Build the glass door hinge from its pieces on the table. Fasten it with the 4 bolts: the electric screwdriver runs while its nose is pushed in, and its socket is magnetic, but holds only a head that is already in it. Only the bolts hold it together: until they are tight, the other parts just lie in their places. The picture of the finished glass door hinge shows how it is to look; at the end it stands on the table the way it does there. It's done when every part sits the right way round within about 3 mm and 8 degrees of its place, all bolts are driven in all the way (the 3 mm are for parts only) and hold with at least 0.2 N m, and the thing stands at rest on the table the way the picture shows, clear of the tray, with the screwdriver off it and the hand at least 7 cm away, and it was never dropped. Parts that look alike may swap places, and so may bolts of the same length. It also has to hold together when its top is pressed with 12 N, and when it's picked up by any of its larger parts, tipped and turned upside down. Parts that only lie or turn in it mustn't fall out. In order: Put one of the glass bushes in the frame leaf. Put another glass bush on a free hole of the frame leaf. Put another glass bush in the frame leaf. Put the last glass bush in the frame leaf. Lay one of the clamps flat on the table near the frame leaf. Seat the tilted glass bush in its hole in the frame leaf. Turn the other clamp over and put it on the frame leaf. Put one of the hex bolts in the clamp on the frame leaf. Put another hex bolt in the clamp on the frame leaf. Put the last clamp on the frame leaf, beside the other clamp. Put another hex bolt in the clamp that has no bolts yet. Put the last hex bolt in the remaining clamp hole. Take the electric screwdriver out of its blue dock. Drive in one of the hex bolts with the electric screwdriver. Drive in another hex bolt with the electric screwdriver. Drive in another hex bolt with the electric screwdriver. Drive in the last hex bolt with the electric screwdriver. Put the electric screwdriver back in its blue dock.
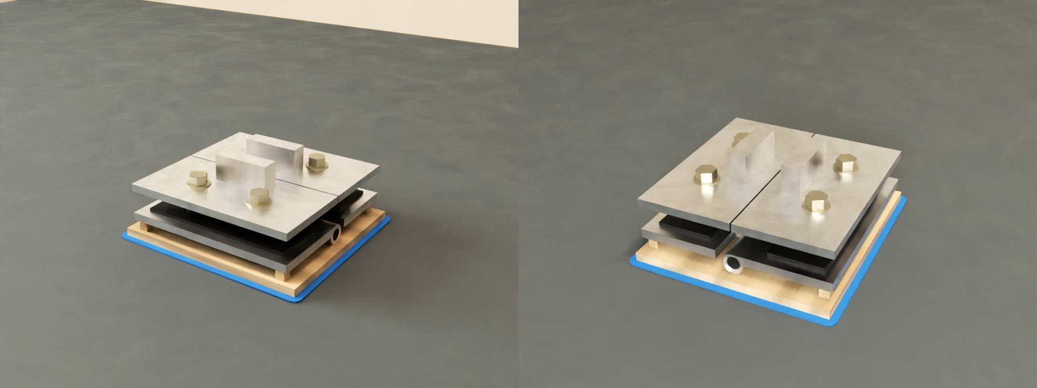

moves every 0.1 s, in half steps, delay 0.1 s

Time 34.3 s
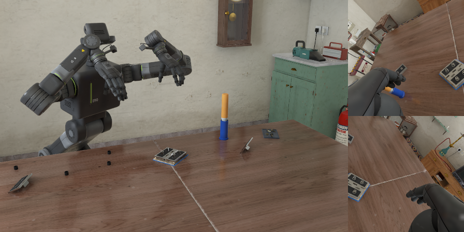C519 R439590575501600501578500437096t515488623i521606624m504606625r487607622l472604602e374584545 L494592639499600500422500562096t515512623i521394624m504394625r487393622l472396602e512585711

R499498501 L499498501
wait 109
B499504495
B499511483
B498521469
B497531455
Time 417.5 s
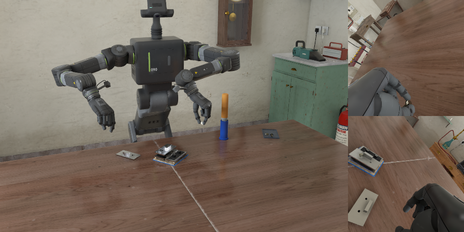C519 R427631584502600500576499435017t515525624i515569625m506544574r490540566l478539559e360585660 L531638613499600500413499549001t515464624i516441625m506456570r490460563l479460556e573576673

L483578493498492500500
L485578492500492500500
L486574496500492500500
L486562498498494500500
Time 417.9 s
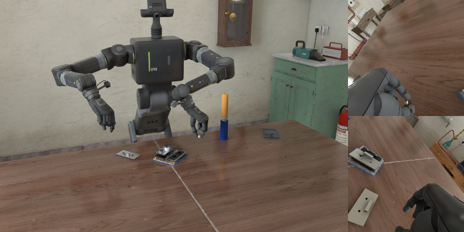C519 R427631584502600500576499435017t515525624i515569625m506544574r490540566l478539559e360585660 L528655612500600500410500544001t515464624i516441625m506456570r490460563l479460556e565585671

L488552500498496500500
L494540501
L498524502
L501512504t500497500
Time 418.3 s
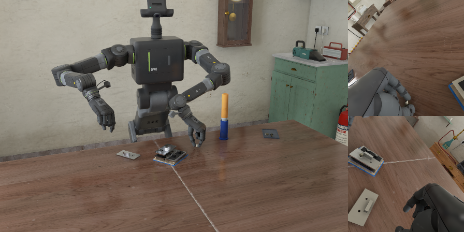C519 R427631584502600500576499435017t515525624i515569625m506544574r490540566l478539559e360585660 L526663611500600500409500542001t515464624i516441625m506456570r490460563l479460556e562590671

L502502502
hold
hold
hold
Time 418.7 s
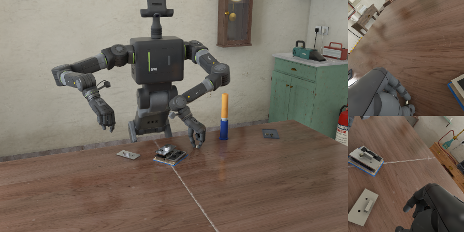C519 R427631584502600500576499435017t515525624i515569625m506544574r490540566l478539559e361585660 L526664611500600499409500542001t515464625i516441625m506456570r490460563l479460556e562591671

hold
hold
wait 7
Lt500499500i500501500
Lt500501500i500499500
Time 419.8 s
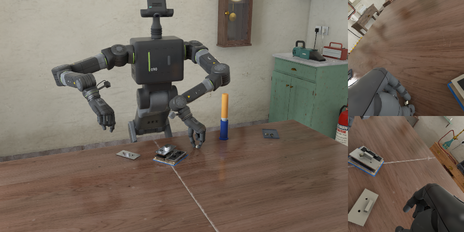C519 R427631584502600500576499435017t515525624i515569625m506544574r490540566l478539559e361585660 L526664611500600499409500542001t515464625i516441625m506456570r490460563l479460556e562591671

Lt500502500i500499500
Lt500503500i500498500
Lt500503500i500497500
Lt500504500i499496500
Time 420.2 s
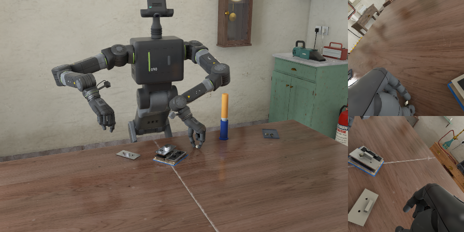C519 R427631584502600500576499435017t515525624i515569625m506544574r490540566l478539559e361585660 L526664611500600499409500542002t515466624i516440625m506456570r490460563l479460556e562591671

Lt500505500i499495500
hold
Lt500504501i499496500
Lt500504501
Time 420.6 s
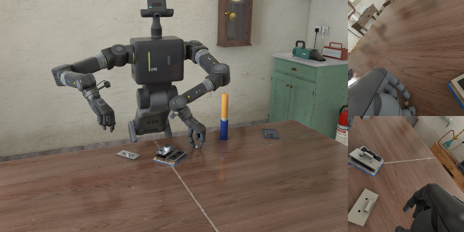C519 R427631584502600500576499435017t515525624i515569625m506544574r490540566l478539559e361585660 L526664611500600499409500542007t515468624i516437625m506456570r490460563l479460556e562591671

Lt500502500i499499500m500500504r500500503l500501503
L502498502t500497499i500503499
L502496500t500492498i501508498m500500501r499500500l500500501
L500492500t501487497i502512497m500500497r500500497l500500497
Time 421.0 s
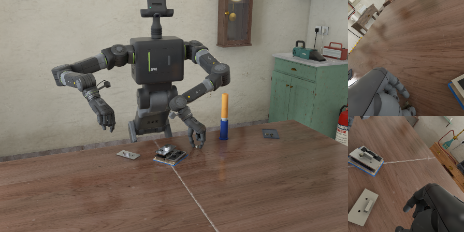C519 R427631584502600500576499435017t515525624i515569625m506544574r490540566l478539559e361585660 L526664611500600499409500542006t515468624i515436625m506457574r490460565l479461559e562591671

L500482500t501487496i502512497r500500497l501500497
L501472504t501494498i501505499m500500497r500500497l501499497
L505456505500502500500t500499500i500502500m500500497r500500497l501499498
L507442507500504500500i500501500m500500498r500500498l500500498
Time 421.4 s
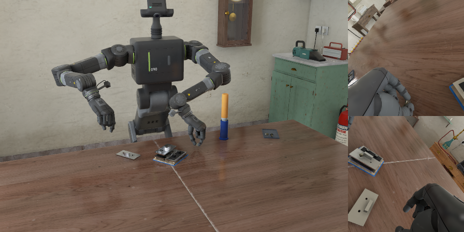C519 R427631584502600500576499435017t515525624i515569625m506544574r490540566l478539559e360585660 L526660611500600499409500542000t515462623i516441624m506457570r490460561l479461555e562590671

L511426506500508500500i500501500m500500501r500500501l500501501
L517412507500510500500t500499500i500500499
L523400512502512500500t500500499i500499499e539440510
L526392516502512500500t500502500i500498500
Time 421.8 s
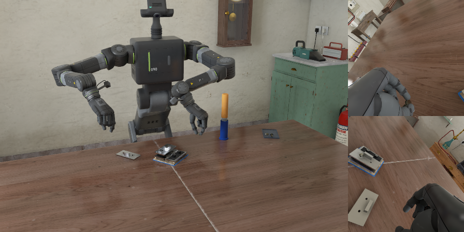C519 R427631584502600500576499435017t515525624i515569625m506544574r490540566l478539559e360585660 L529645612500600499412500548000t515463623i516440624m506457570r490460562l479461556e568583672

L528388516500514500500i500498500
L526388516500514500500t500507501i500495501m500500501r500500501l500500501e537438522
L526390514500514500500t500509501i499494501m500500502r500500502l500500502
L527390510500514500500t500508501m500500502
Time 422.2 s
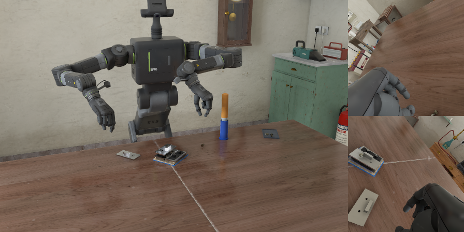C519 R427631584502600500576499435017t515525624i515569625m506544574r490540566l478539559e360585660 L534622615500600500417500556006t515467624i516436624m506457571r490460562l479461556e577570676

L527396510502514500500t500506501i499496501m500500502r500500502l500500502e526444526
L526396512502514500500m500500502r500500502
L532404515500516500500t500502500m500500502
L541414521500520500500l500500501
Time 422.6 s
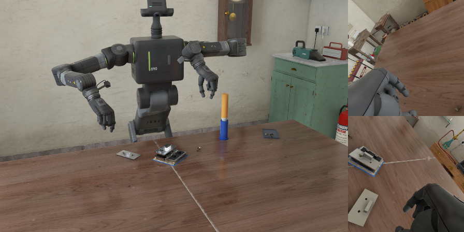C519 R427631584502600500576499435017t515525624i515569625m506544574r490540566l478539559e361585660 L540599618500600500424500565016t515475625i515431626m506457574r490460565l479461559e585556683

L553432526500530500500
L566450534500538500500
L582474543500548500500e576506599
L594488547500554502500
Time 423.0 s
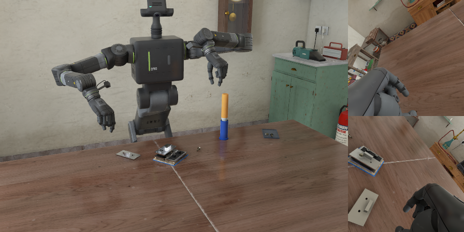C519 R427631584502600500576499435017t515525624i515569625m506544574r490540566l478539559e361585660 L553588624500600500444500583016t515475624i515431626m506457574r490460566l478461559e597554698

L601498552500556502500
L601502554500556500500
L599498554500558500500
L597496553500558500500
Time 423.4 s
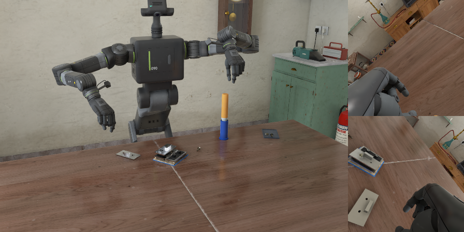C519 R427631584502600500576499435017t515525624i515569625m506544574r490540566l478539559e361584660 L571588633499600500476500597016t515475624i515431626m506457574r490460566l478461559e608559718

L588500548500552500500
L575512540500544500500
L555532527500532500500
L538550518500522500500
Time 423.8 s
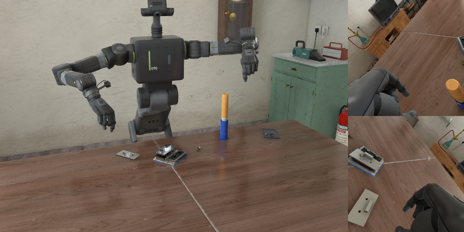C519 R427631584502600500576499435017t515525624i515569625m506544574r490540566l478539559e361584660 L589591643499600500512500599016t515475624i515431626m506457574r490460566l478461559e612565739

L517566511
L505576509500504500500
L499582504
L500582500
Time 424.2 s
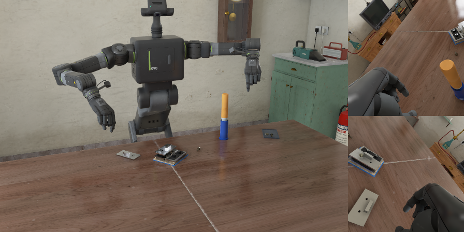C519 R427631584502600500576499435017t515525624i515569625m506544574r490540566l478539559e361584660 L591606644499600500517500599016t515475624i515431626m506457574r490460566l478461559e613569743

L500582498
L502580498
L502574500e500510500
L500562500
